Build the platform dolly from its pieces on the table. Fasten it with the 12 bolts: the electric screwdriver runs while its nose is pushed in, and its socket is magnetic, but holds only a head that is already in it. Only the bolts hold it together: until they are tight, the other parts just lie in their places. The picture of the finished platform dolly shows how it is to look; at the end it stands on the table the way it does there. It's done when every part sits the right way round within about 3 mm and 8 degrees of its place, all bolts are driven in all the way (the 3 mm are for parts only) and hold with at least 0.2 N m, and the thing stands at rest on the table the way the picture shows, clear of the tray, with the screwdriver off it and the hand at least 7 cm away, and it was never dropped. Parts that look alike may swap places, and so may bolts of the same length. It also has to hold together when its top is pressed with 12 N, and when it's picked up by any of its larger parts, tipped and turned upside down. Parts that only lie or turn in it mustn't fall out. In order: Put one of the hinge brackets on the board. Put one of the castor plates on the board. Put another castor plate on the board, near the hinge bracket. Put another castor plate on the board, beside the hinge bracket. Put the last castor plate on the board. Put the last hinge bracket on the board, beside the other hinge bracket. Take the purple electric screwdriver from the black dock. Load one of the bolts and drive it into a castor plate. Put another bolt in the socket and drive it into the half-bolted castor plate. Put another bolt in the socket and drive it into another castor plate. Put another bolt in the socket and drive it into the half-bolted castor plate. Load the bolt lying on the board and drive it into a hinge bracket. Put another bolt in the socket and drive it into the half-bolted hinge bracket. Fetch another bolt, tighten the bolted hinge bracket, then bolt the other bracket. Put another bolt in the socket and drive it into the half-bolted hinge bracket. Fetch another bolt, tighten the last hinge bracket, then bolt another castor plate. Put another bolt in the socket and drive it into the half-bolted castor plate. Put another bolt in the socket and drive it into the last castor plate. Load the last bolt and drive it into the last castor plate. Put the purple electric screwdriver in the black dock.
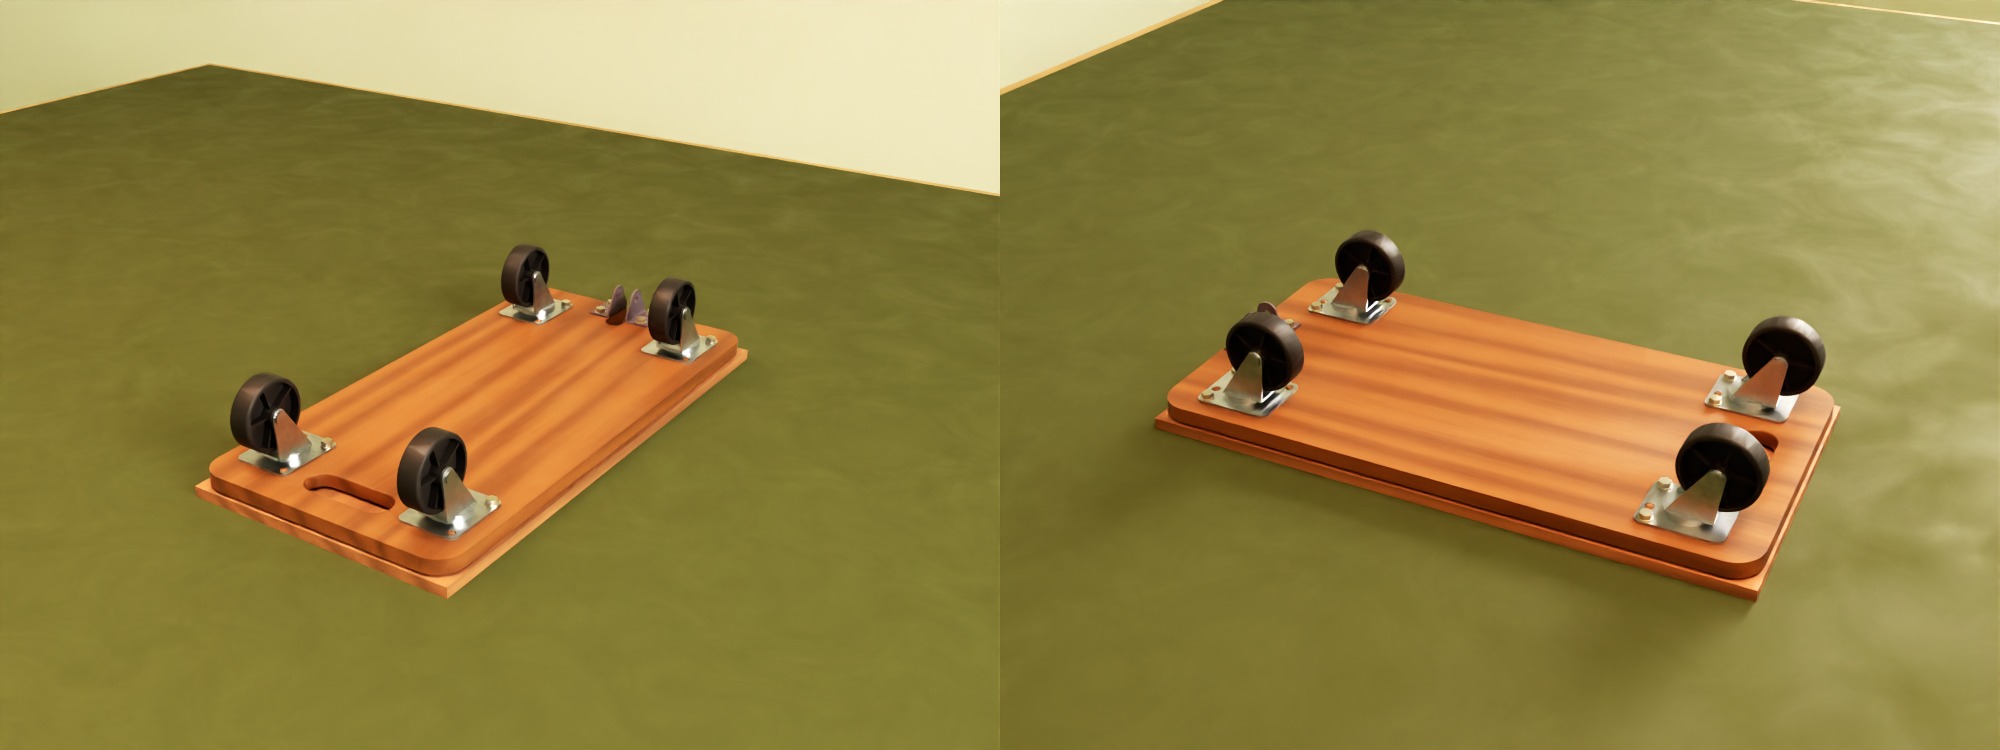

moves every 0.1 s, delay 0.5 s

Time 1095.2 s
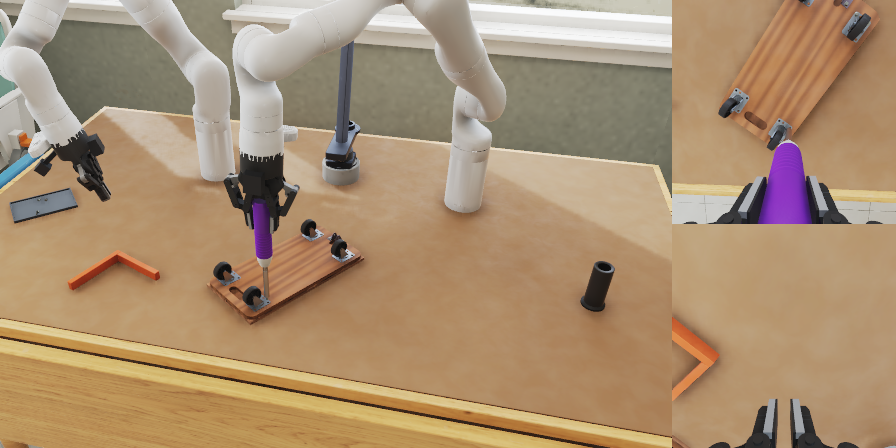C535 R370691549529596503481503598010e374558592 L469666484494600499597505478035e542573520

R473505512505524505500
R473505511504524506500
R473505510504524506500
R474506510503523505500e496503497
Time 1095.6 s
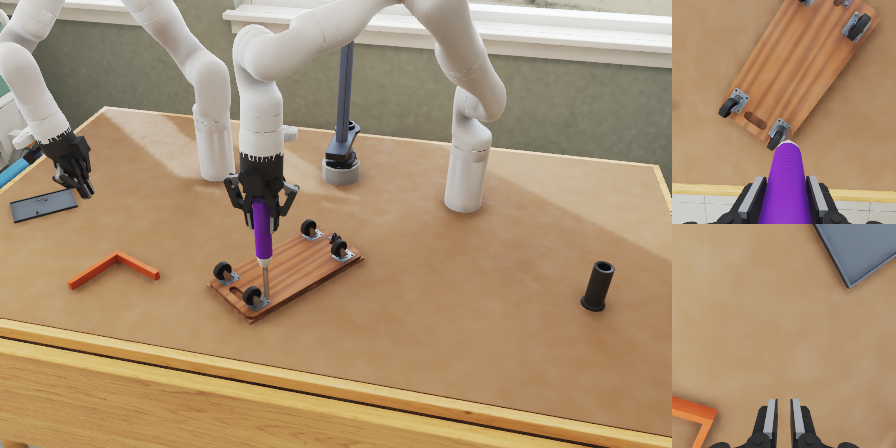C535 R358693553522597502515494599010e376557590 L469666484494600498597505478035e542573520

R473506510503523505500
R473508511502524505500
R473509509502524505500
R473510512502525505500
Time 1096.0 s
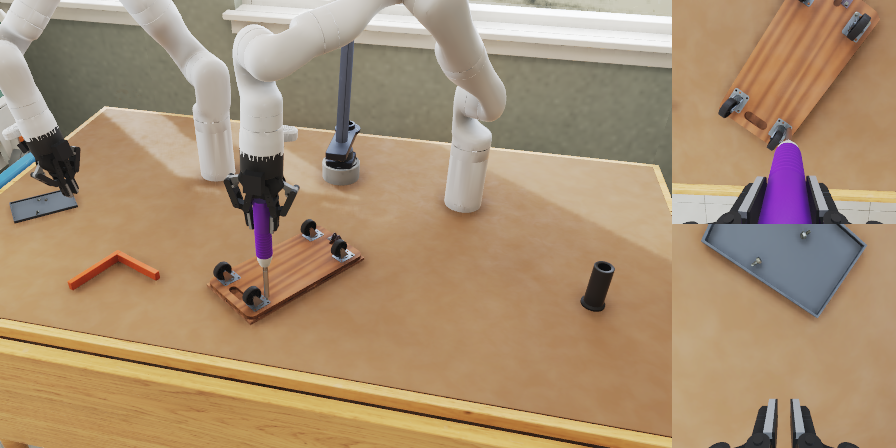C535 R347695558516599502550490586010e375558589 L469666484494600499597505478035e542573520

R473508510501524505500
R474510510500523505500
R477513509500520505500
R483516508500515504500
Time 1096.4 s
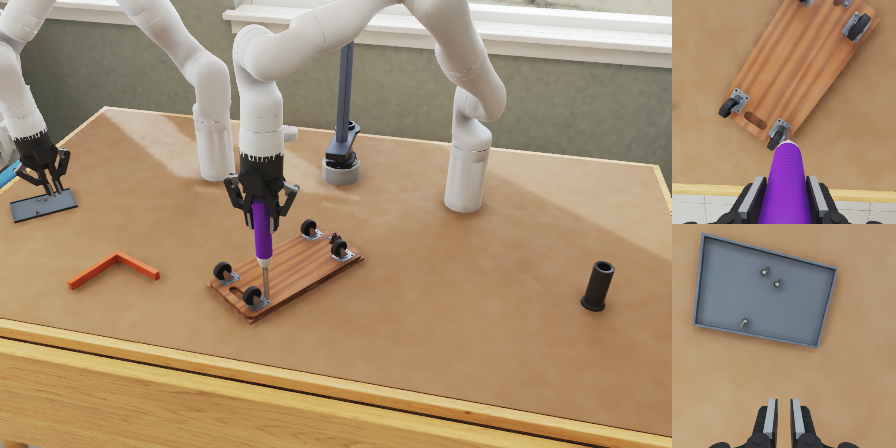C535 R336698562510600501577492563010e373560587 L469666484494600498597505478035e542573520

R490519504500510502500 L500499500500500499500
R495518503500505501500e488509498
R498514501 L500499500
R500508500
